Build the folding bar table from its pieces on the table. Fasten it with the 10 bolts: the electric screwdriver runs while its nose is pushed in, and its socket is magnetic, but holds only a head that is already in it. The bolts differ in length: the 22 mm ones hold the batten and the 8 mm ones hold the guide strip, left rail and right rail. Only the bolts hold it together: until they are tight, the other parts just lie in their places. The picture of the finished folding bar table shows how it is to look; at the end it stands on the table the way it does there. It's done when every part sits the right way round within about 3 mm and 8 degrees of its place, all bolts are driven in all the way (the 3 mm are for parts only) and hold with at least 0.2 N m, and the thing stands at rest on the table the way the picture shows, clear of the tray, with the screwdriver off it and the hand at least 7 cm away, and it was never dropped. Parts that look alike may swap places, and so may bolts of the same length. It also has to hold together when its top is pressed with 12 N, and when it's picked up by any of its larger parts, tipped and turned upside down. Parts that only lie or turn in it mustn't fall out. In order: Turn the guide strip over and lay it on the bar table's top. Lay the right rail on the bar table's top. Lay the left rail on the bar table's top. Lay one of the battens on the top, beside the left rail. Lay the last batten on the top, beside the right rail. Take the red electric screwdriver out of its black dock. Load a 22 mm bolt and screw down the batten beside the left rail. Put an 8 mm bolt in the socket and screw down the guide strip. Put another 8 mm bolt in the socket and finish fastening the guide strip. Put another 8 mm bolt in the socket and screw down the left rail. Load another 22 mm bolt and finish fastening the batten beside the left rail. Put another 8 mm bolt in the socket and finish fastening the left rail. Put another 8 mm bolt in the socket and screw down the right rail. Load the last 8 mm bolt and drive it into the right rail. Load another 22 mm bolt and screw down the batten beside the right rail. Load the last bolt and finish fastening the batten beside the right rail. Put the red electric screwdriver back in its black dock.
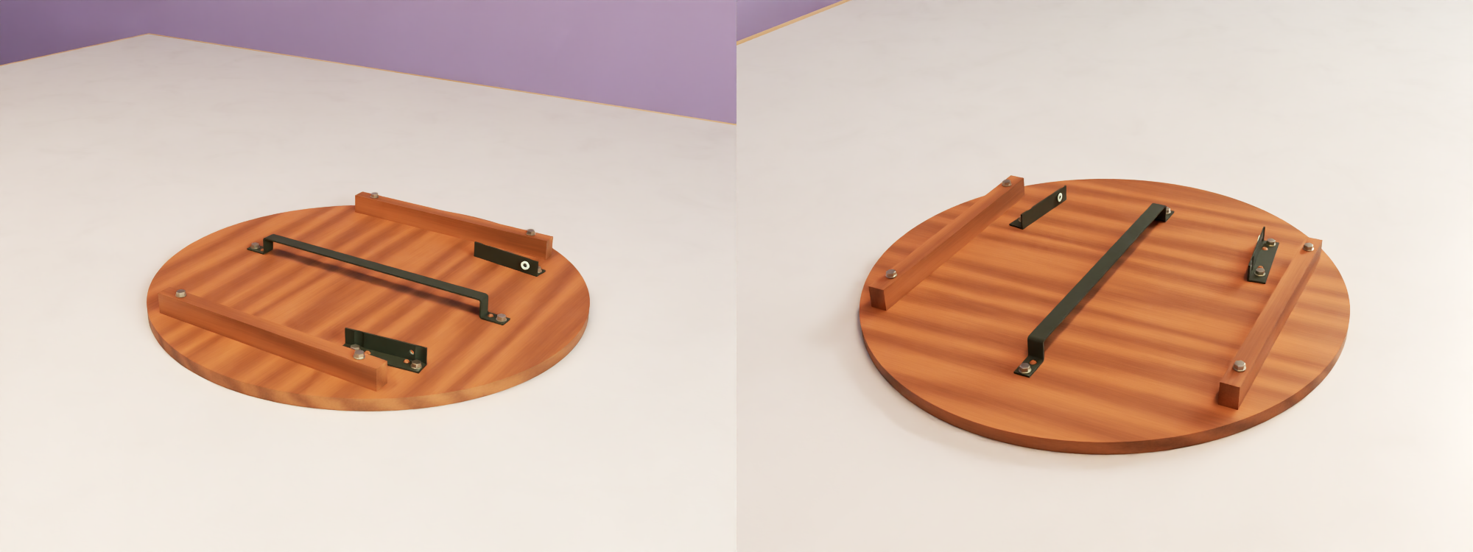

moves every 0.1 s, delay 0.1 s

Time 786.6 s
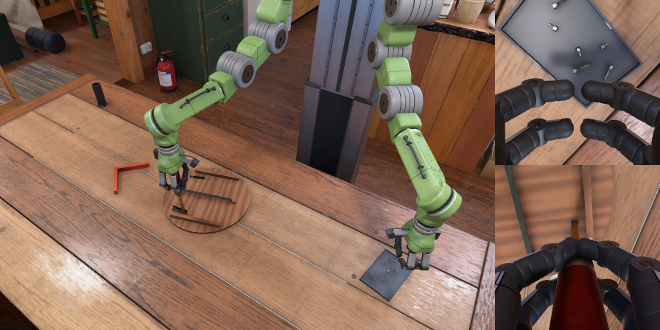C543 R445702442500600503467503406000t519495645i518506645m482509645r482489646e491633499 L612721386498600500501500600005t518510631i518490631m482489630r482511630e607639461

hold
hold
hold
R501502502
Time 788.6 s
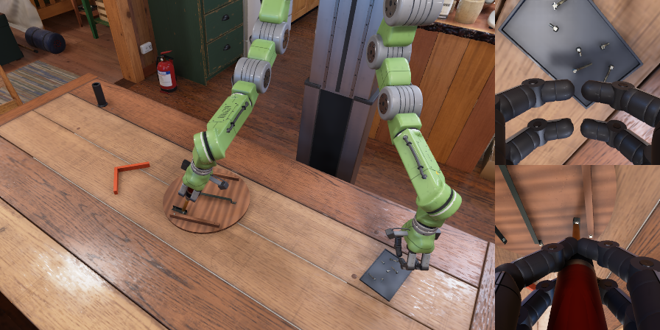C543 R457701435468592524464512407000t519495645i518506645m482509645r482489646e504633490 L612721386498600500501500600005t518510631i518490631m482489630r482511630e607639461

R500491501
R500494501
R500496501
hold
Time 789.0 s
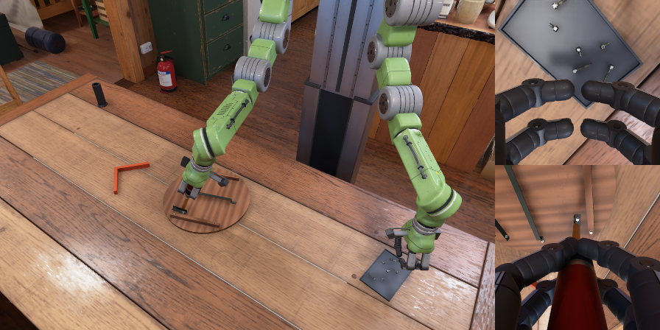C543 R457699435468592524464512407000t519495645i518506645m482509645r482489646e504632490 L612721386498600500501500600005t518510631i518490631m482489630r482511630e607639461

hold
R500499502
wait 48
R500497501 L500499501500499500500
R500496501 L499500501500496500500
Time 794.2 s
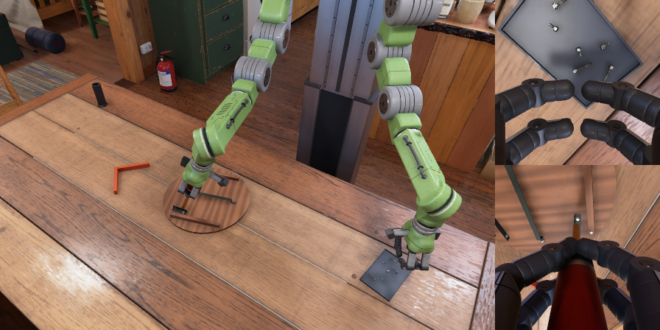C543 R456699435468592524464512407000t519495645i518506645m482509645r482489646e504632490 L612721386498600500501500600005t518510631i518490631m482489630r482511630e607639461

R501494501 L496500502500490500500
R503491501 L494501502500484500500
R507487500499500498500 L491502502500477500500
R511485499497500496500 L488503502500471500500
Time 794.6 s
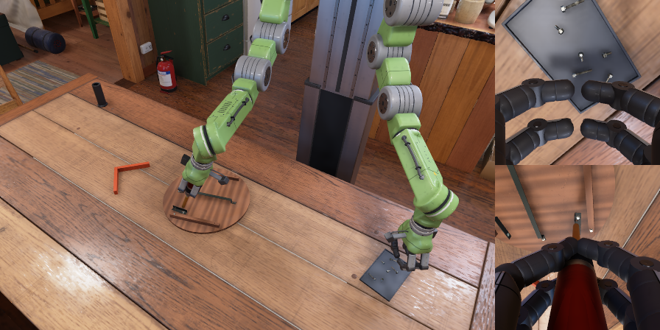C543 R457696434468592524465512407000t519495645i518506645m482509645r482489646e504631490 L610722386498600500484499599005t518510631i518490631m482489630r482511630e607639461

R516483498496500495500 L486503502500467501500
R520482496496500494500 L485503503499464501500
R523481495495500493500 L485503503499463500500
R525482494495501492500e503496503 L485503503500462500500
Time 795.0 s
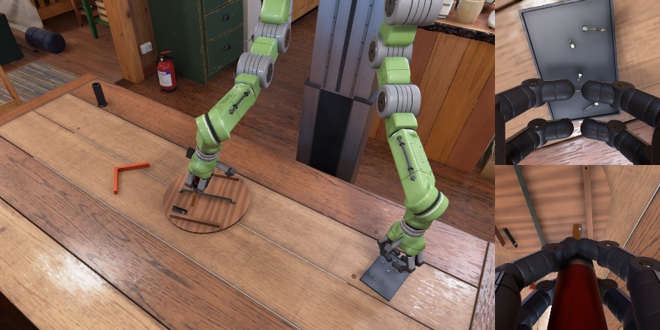C543 R466689432476596517466508406000t519495645i518506645m482509645r482489646e507629493 L603724387498600499435499576005t518510631i518490631m482489630r482511630e605638461

R526482495495501491500 L485503502500462500500
R526482494494500491500 L485504503500463500500
R526482495494500491500 L485504503500463500500
R526482495494500491500 L485503503499463500500
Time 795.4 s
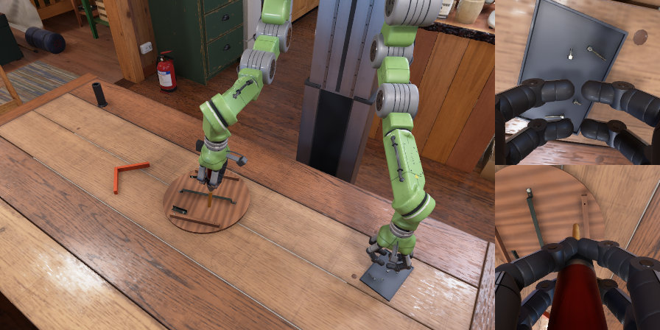C543 R476683429487599510466505406000t519495645i518506645m482509645r482489646e508628494 L597725387499600500408499538005t518510631i518490631m482489630r482511630e604637460

R526481495495500491500 L485503503499463500500
R526481495495500491500 L485504503500462501500
R526481495495500491500 L486505502500464501500
R526482495494500491500 L488506502500468500500
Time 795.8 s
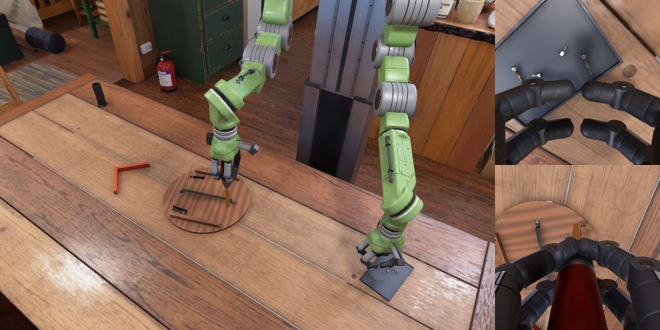C543 R487676427499600502467502406000t519495645i518506645m482509645r482489646e510625497 L591727388499600499401499485005t518510631i518490631m482489630r482511630e602636459

R524484496495500492500 L490508502500474500500
R520486496496500493500 L492508502499480500500
R515489497497500494500 L495507502499487500500
R510492499497500496500 L497505502500493500500
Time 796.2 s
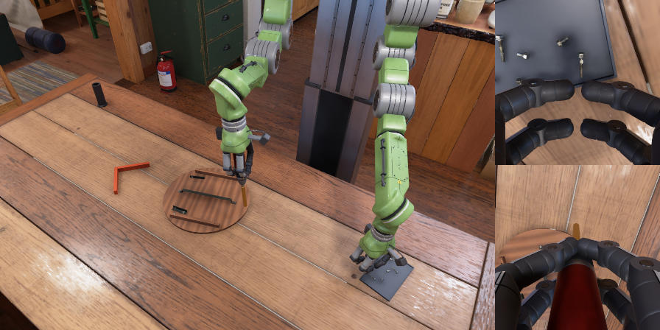C543 R496670424509600496467499406000t519495645i518506645m482509645r482489646e511622499 L587731388500600499412500452005t518510631i518490631m482489630r482511630e601636457

R506495500 L498503501
hold
L500500501
hold
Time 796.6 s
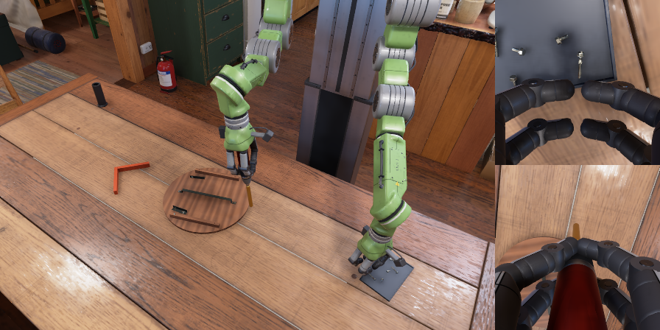C543 R498669424511599494467498406000t519495645i518506645m482509645r482489646e512621499 L586732388500600499414500449005t518510631i518490631m482489630r482511630e600636456

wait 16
L501500501
L502502499
L502505497
L502506495
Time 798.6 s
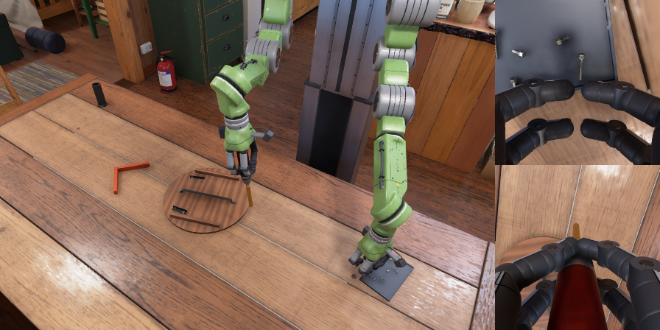C543 R498669424511599494467498406000t519495645i518506645m482509645r482489646e512621499 L587733388500600499414500449005t518510631i518490631m482489630r482511630e600636456

L502507495
L503507496
L502506498499500500500
L501505500
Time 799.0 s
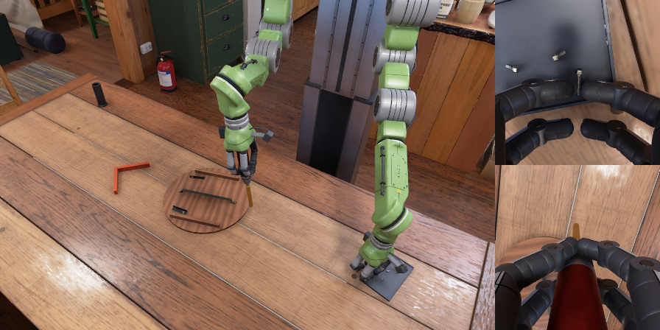C543 R498669423511599494467498406000t519495645i518506645m482509645r482489646e512621499 L588736385500600500414500449005t518510631i518490631m482489630r482511630e600637452

L500503501
hold
L500500501
Lt500497500i500503500m500502500r500497500
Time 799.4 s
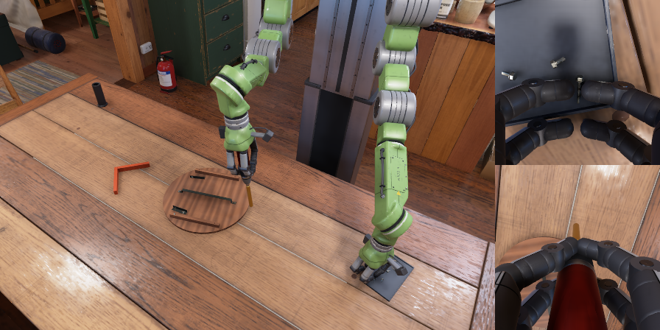C543 R498669424511599494467498406000t519495645i518506645m482509645r482489646e512621499 L588738385500600499414499449005t518510631i518490631m482489630r482511630e600638452

L500499501t500495500i500505500m500505500r500495500
Lt500495500i500505500
Lt500496500i500504500m500505500r500496500
Lt500500499i500502498m500500499r500499499
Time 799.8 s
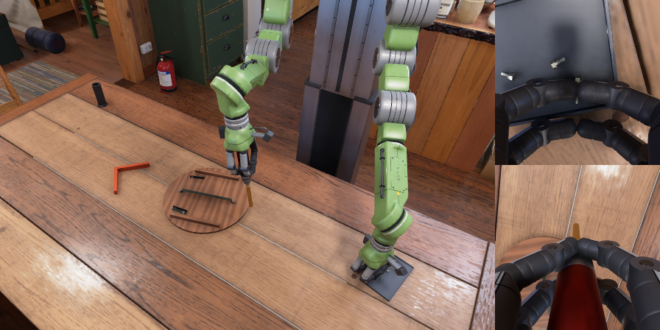C543 R498669424511599494467498406000t519495645i518506645m482509645r482489646e512621499 L588738385500600499414499449000t518506631i518493631m482493631r482507631e600638452

L500500501i500502498m500500499
L500501501
L500501501
L500501501i500501500
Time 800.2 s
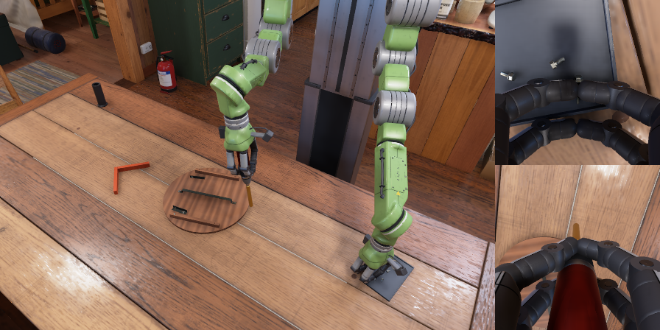C543 R498669424511599494467498406000t519495645i518506645m482509645r482489646e512621499 L588738385500600499414499449000t518507630i518493630m482493630r482507630e600638452

L500501502
hold
L501501502
hold
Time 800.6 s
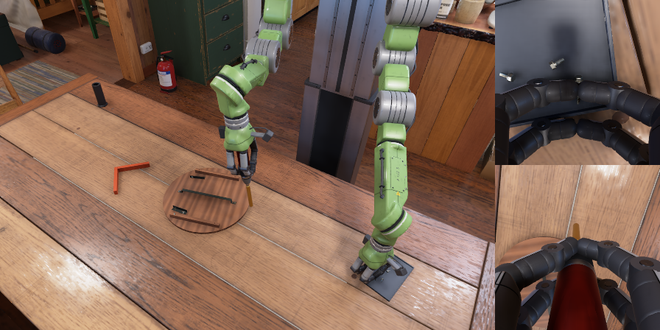C543 R498669424511599494467498406000t519495645i518506645m482509645r482489646e512621499 L588738385500600498414499449000t518507630i518493630m482493630r482507630e600638452

hold
L500501502
hold
hold
hold
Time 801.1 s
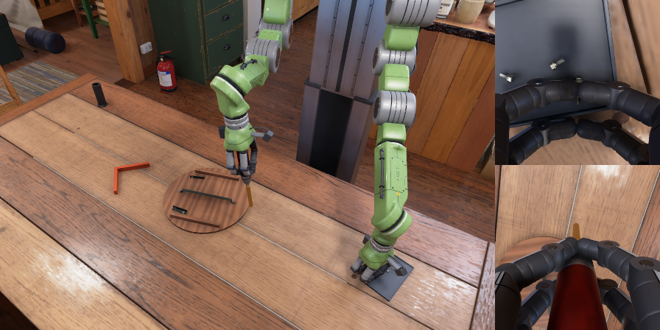C543 R498669424511599494467498406000t519495645i518506645m482509645r482489646e512621499 L588739385500600498414499449000t518507630i518493630m482493630r482507630e600638452

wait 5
Lt500498500i500503499m500503499r500497499
L500500502t500497498i500505497m500505497r500495497
L500498502
L500495502t500497499
L500492501t500496498i500506497m500505497
R500498502 L500488501r500494497
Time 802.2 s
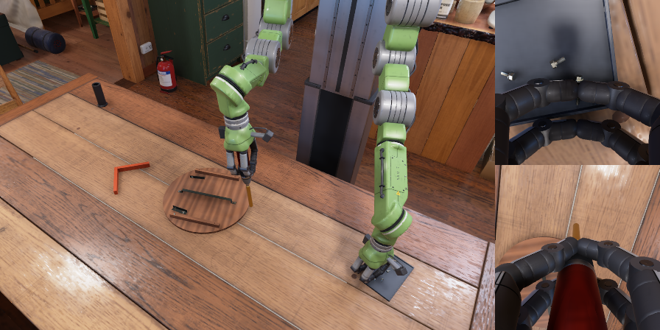C543 R498669423511599494467498406000t519495645i518506645m482509645r482489646e512621499 L588738385500600499414499449000t518507630i518493630m482494630r482506630e600638452

L500487502t500496498i500508496m500506497
L500488501t500495497i500508495m500507496r500493496
L501492501
hold
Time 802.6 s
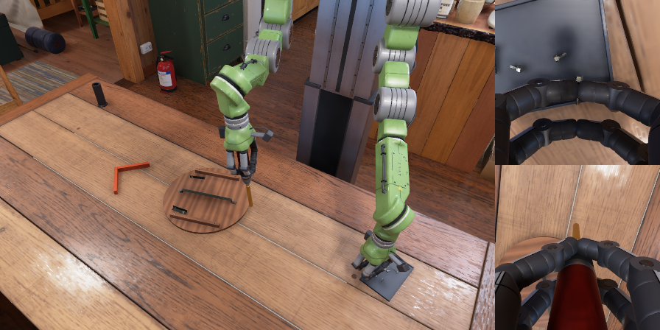C543 R498669424511599494467498406000t519495645i518506645m482509645r482489646e512621499 L588733385500600499414499449000t518506630i518494631m482494629r482506629e600636454

L500498501
hold
hold
hold
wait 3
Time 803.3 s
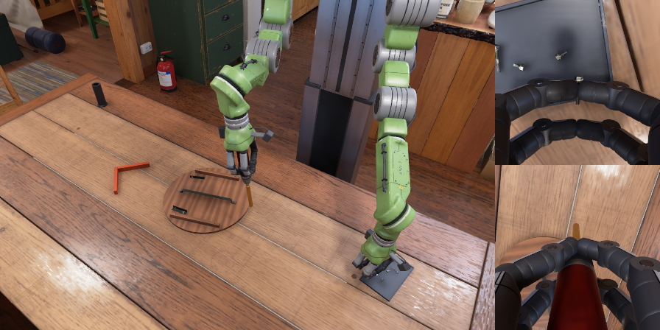C543 R498669424511599494467498406000t519495645i518506645m482509645r482489646e512621499 L588733385500600499414499449000t518506630i518494630m482494629r482506629e600636454

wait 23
L500498501
L499496501500501500500
L498495502500503500500
L495494504500508500500
L492493506500514500500
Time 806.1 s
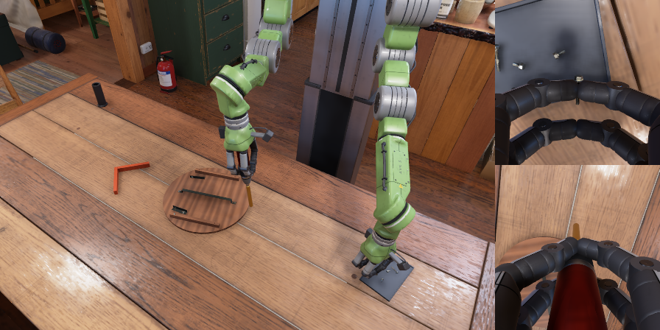C543 R498669424511599494467498406000t519495645i518506645m482509645r482489646e512621499 L587731385500600499412499452000t518506630i518494630m482494629r482506629e600636454

L487491507500521500500
L483492508500526500500
L480493509500531500500
L477494510500534501500
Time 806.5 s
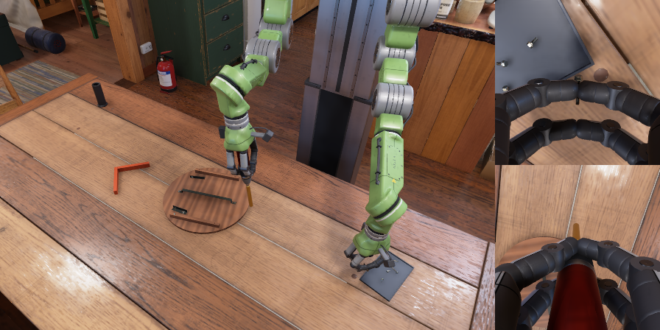C543 R498669424511599494467498406000t519495645i518506645m482509645r482489646e512621499 L581728388499600499401499488000t518506630i518494630m482494629r482506629e599635457

L476495511500535501500
L476495511500534500500
L475495511499534500500e495505507
L474495512499534501500
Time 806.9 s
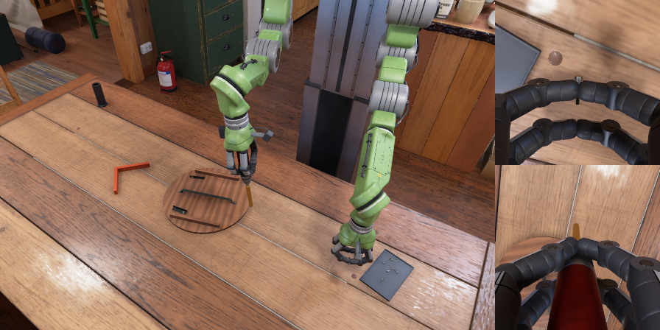C543 R498669424511599494467498406000t519495645i518506645m482509645r482489646e512621499 L572727392499600499405499531000t518506630i518494630m482494629r482506629e597636459

L473494513498534503500
L472493514497534504500
L470494515495534506500
L468493515494533508500
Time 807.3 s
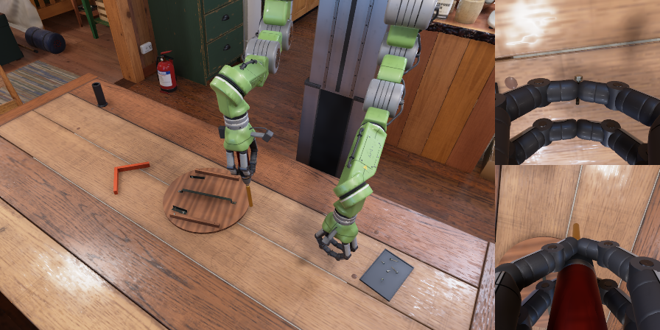C543 R498669424511599494467498406000t519495645i518506645m482509645r482489646e512622499 L559724398492600496436498577000t518506630i518494630m482494629r482506629e596637466

L467493516494531511500
L465493516494529514500
L465494517493527518500
L464494517493524522500
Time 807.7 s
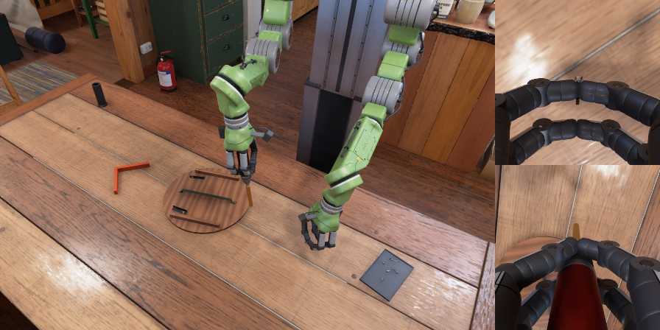C543 R498669424511599494467498406000t519495645i518506645m482509645r482489646e512622499 L546722403475597493469498595000t518506630i518494630m482494629r482506629e597639470

L463494518495520526500
L462493517496517530500
L463494517496512533500
L464495516497508534500
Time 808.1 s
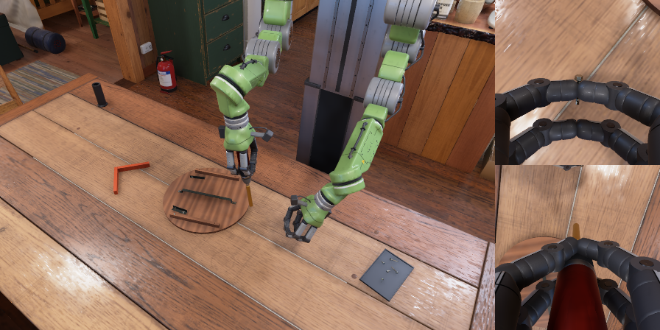C543 R498669424511599494467498406000t519495645i518506645m482509645r482489646e512622499 L530719410440580498497500600000t518506630i518494630m482494629r482506629e601642475

L465496516498505535500
L467496515499503536500
L471495514499501534500
L475494511499500530500
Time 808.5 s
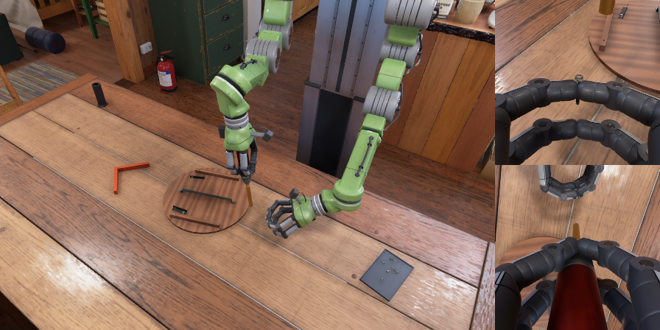C543 R498669424511599494467498406000t519495645i518506645m482509645r482489646e512622499 L514717416410544501503504600000t518506630i518494630m482494629r482506629e601650476

L480495508500499525500
L485495506500499519500
L491495504500500512500
L496496503500500506500
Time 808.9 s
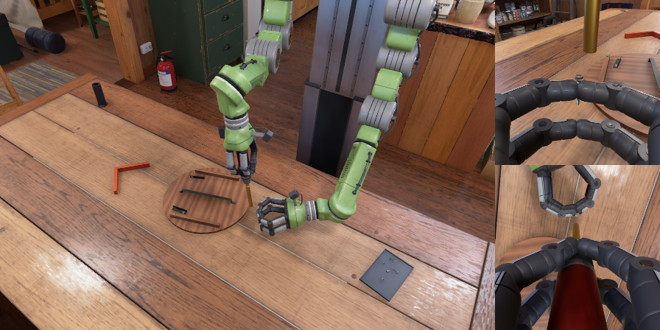C543 R498669424511599494467498406000t519495645i518506645m482509645r482489646e512622499 L506714419401514500500505600000t518506630i518494630m482494629r482506629e598656472

hold
L500499501
hold
hold
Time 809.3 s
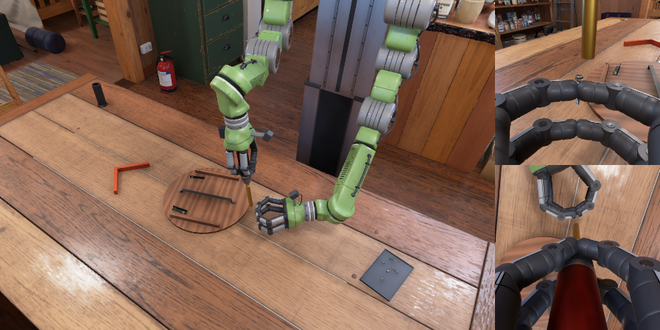C543 R498669424511599494467498406000t519495645i518506645m482509645r482489646e512622499 L505713419401511500500505600000t518506630i518494630m482494629r482506629e598657471

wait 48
Li500509494m500508495r500492495
L499498502501500500500t500494496i500511493m500510494r500490494
L498498503503500500500t500493496i500512493
L497498504505499501500m500511494r500489494
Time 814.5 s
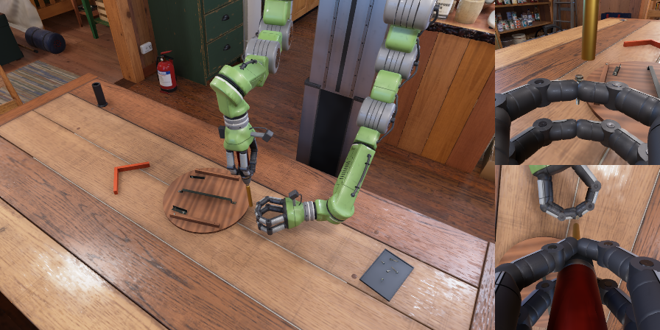C543 R498669424511599494467498406000t519495645i518506645m482509645r482489646e512622499 L505713419401511500500504600000t518506630i518494630m482494629r482506629e598657471

L496497505508499501500i500512492
L495497506509499501500
L495496506509499501500r500489493
L496497505507499500500m500511493
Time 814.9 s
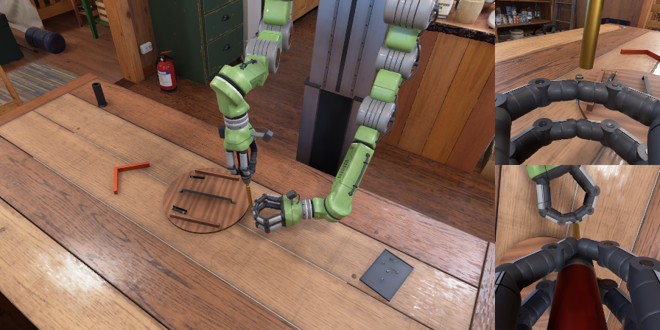C543 R498669424511599494467498406000t519495645i518506645m482509645r482489646e512622499 L503712421400509500499491600000t518506630i518494631m482494630r482505630e597656472

L498497504505499500500
L499498503
L500497502
hold
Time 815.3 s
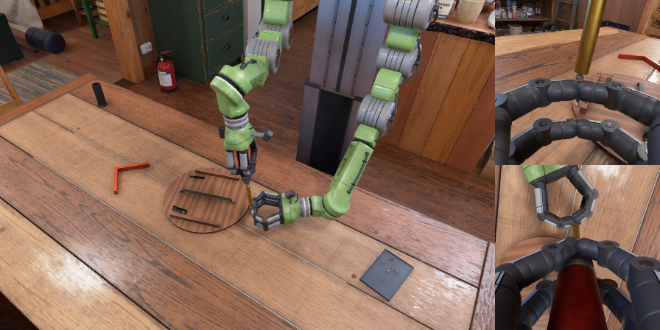C543 R498669424511599494467498406000t519495645i518506645m482509645r482489646e512622499 L502712422400510499498487599000t518505630i518494631m482494630r482505630e598656473

L500497501
hold
L500498501
L500498501
hold
L500498502
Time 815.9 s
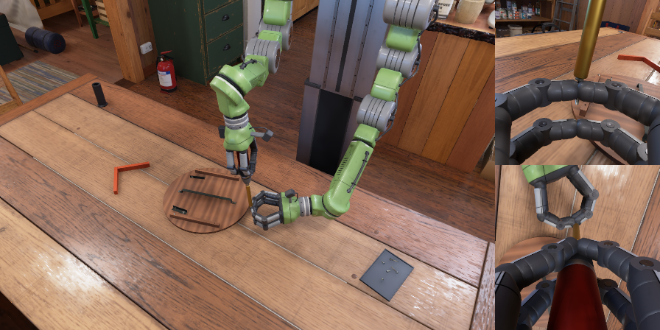C543 R498668424511599494467498406000t519495645i518506645m482509645r482489646e512622499 L502711422400509499498487599000t518505630i518494631m482494630r482505630e598656473

hold
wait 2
L500498502
hold
L500499502
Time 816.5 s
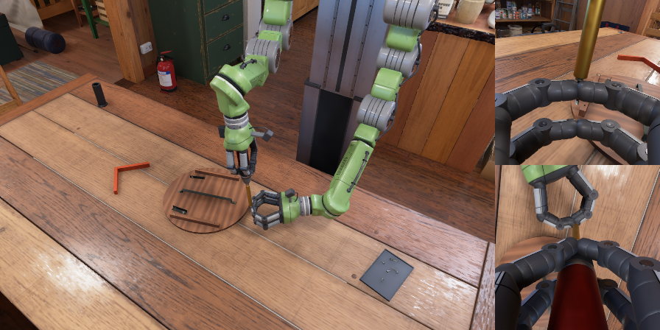C543 R498668424511599494467498406000t519495645i518506645m482509645r482489646e512622499 L502711423400509499498487599000t518505630i518494631m482494630r482505630e598656473

L501499502498501500500
L501499501494501500500
L500498499491501500500
L500498498490501500500
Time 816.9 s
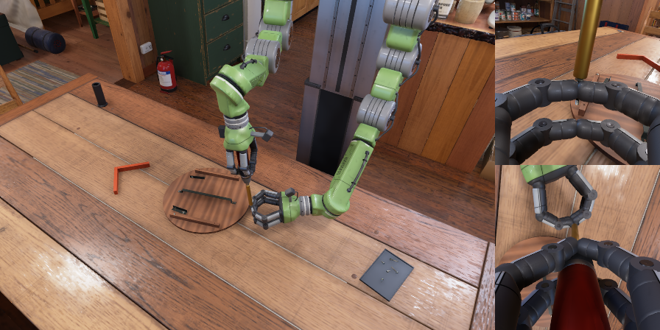C543 R498668424511599494467498406000t519495645i518506645m482509645r482489646e512622499 L502711423400509500499490600000t518505630i518494631m482494630r482505630e598656474

L500498497489501500500
L500498498493501500500
hold
hold
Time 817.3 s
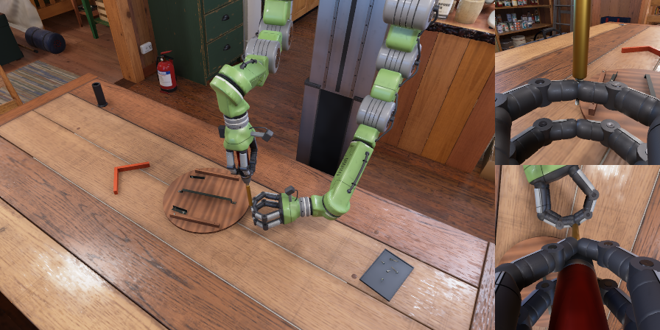C543 R498668424511599494467498406000t519495645i518506645m482509645r482489646e512622499 L502711421400509500500503600000t518505630i518494631m482494630r482505630e598657473

L500498501
L500498501499500500500
hold
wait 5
R501500501500497500500
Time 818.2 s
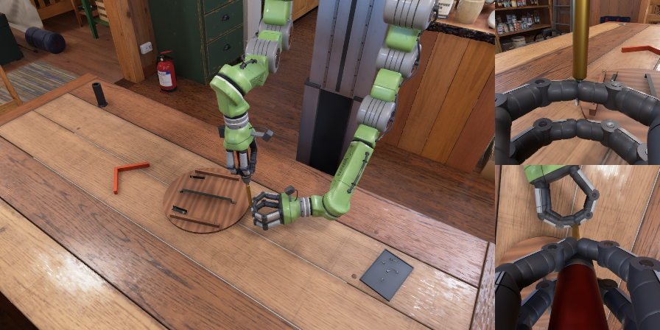C543 R498668424511599494467498406000t519495645i518506645m482509645r482489646e512622499 L502710421400509500500504600000t518505630i518494631m482494630r482505630e598657473

R501500501498485500500
R501500501496472501500
R500500502496465501500
R501499501496464501500
